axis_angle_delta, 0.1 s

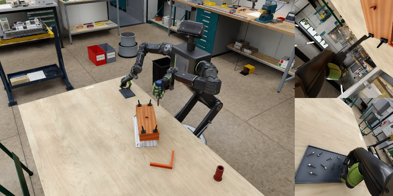R 405 -356 13, 2 -2 -100, 90 -44 3, 2, tips 17 35 106, 18 60 108, 6 43 74, -10 40 66, -21 39 59. L 499 283 331, 48 87 -12, -85 50 18, 0, tips 15 -44 124, 17 -53 123, 6 -42 79, -10 -38 77, -22 -37 74. Base. Camera 1193 1204 1103, -45 -69 -56, -84 54 2

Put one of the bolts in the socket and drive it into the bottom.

right position: 0.0 0.0 -0.9; rotation: 0.00 -0.52 0.85 0.2; gripper: 0.2; thumb: 0.0 0.0 0.0; index: 0.0 0.0 0.0; middle: 0.0 0.0 0.0; ring: 0.0 0.0 -0.1; little: 0.0 0.0 0.0
left position: 0.0 0.0 0.0; rotation: -0.93 0.36 0.02 0.4; thumb: 0.1 -1.1 -0.4; index: 0.2 1.2 -0.6; middle: 0.0 -0.1 -0.5; ring: 0.0 -0.2 -1.1; little: 0.1 -0.2 -1.5
base: 0.0 0.0 0.0
